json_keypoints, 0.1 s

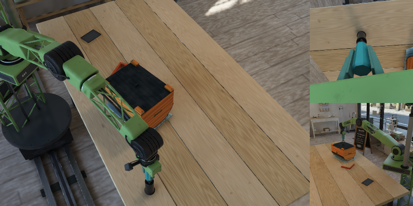R 1096 -335 154, 0 0 -100, -90 43 0, 32. Base. Camera 1396 -870 1368, -28 57 -77, 90 44 -1
{"arm": {"points": [1095.6, -334.7, 274.0, 1118.9, -345.7, 154.0, 1072.2, -323.7, 154.0]}, "base": [0.0, 0.0, 0.000]}

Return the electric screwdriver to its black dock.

{"arm": {"points": [1096.0, -333.3, 263.0, 1105.1, -337.6, 143.0, 1086.9, -329.0, 143.0]}}
